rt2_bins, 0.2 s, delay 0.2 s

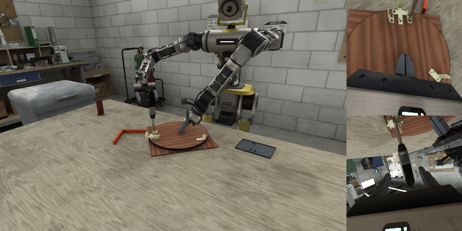R 494 -269 183, 66 69 -29, -72 69 1, 76. L 469 -105 35, 28 -55 -78, -90 -44 0, 2. Base. Camera 1280 328 481, -80 -47 -37, -49 87 -4

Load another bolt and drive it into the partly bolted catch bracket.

0 128 128 128 128 128 128 80 128 128 124 128 128 128 255 128 128 128
